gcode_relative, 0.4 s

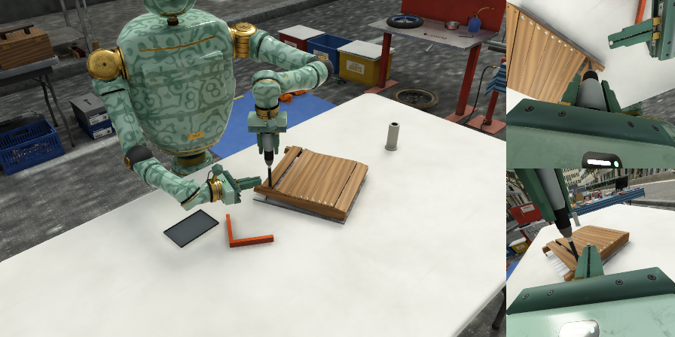R 519 81 141, -1 99 -12, 100 1 0, 2. L 473 146 210, -1 0 -100, -50 -87 1, 36. Base. Camera 1468 -292 893, -77 30 -57, 40 92 -6

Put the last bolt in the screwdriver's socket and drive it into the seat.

T1 G91 G1 X0.0 Y0.0 Z0.0 A0.0 B0.0 C0.0 S0.0
T2 G91 G1 X-1.5 Y-0.7 Z2.8 A0.0 B0.0 C0.0 S26.3
